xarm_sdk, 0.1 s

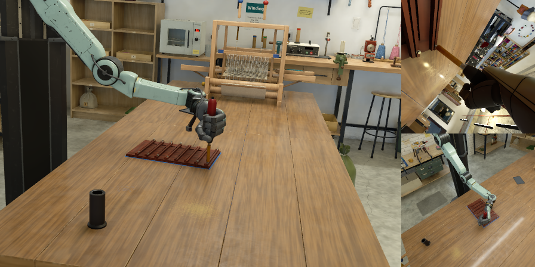R 587 459 149, 70 -71 -8, 70 70 -11, 0, tips 44 78 123, 27 50 78, 7 48 78, -13 43 74. Base. Camera 1913 -158 566, -87 40 -28, 40 91 7
arm.set_servo_cartesian([586.6, 459.1, 149.3, -126.1, 81.9, -171.6])
arm.set_gripper_position(0)
arm.move_thumb(44.1, 77.6, 122.6)
arm.move_index(26.9, 50.4, 78.1)
arm.move_middle(7.1, 48.5, 77.6)
arm.move_ring(-12.9, 43.1, 73.7)
base.move(0.0, 0.0, 0.0)

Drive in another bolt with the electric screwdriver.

arm.set_servo_cartesian([586.4, 458.8, 146.8, -122.2, 82.3, -167.9])
arm.move_thumb(42.0, 83.9, 118.7)
arm.move_index(27.2, 55.3, 67.0)
arm.move_middle(7.1, 49.5, 72.6)
arm.move_ring(-14.1, 50.0, 62.7)
base.move(0.1, 0.0, 0.0)
